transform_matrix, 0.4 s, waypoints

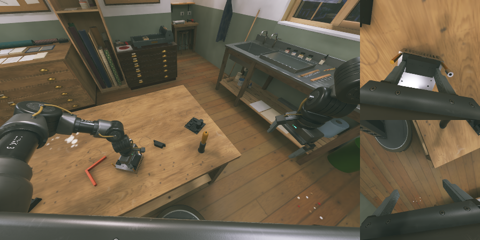R 400 -400 371, 0 0 -100, 97 23 0, 110. L 427 299 68, 1 0 -100, -99 16 -1, 70. Base. Camera 129 3 795, 66 2 -75, 3 -100 0
right matrix: -0.233 0.972 0.000 0.400 0.972 0.233 0.001 -0.400 0.001 0.000 -1.000 0.371; gripper: 0.110
left matrix: -0.159 -0.987 0.006 0.427 -0.987 0.159 -0.002 0.299 0.001 -0.006 -1.000 0.068; gripper: 0.070
base: 0.000 0.000 0.000

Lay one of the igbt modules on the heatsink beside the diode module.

right matrix: -0.233 0.972 0.001 0.400 0.972 0.233 0.001 -0.400 0.001 0.001 -1.000 0.371
left matrix: -0.098 -0.995 0.033 0.432 -0.995 0.097 -0.017 0.292 0.013 -0.035 -0.999 0.099; gripper: 0.080
